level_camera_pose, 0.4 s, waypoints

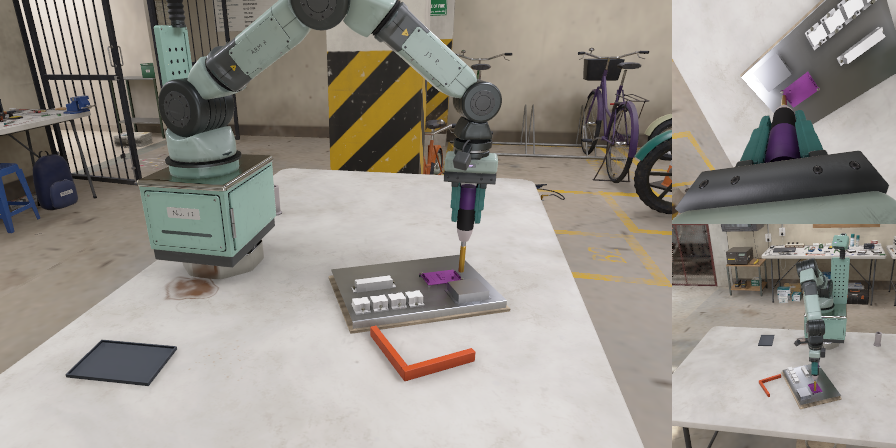R 251 340 873, -1 100 0, -96 0 27, 33. Camera 1271, -1 37 93, 100 2 0
R563585468499600500404500527033

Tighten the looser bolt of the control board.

R564585468500600499404500527000
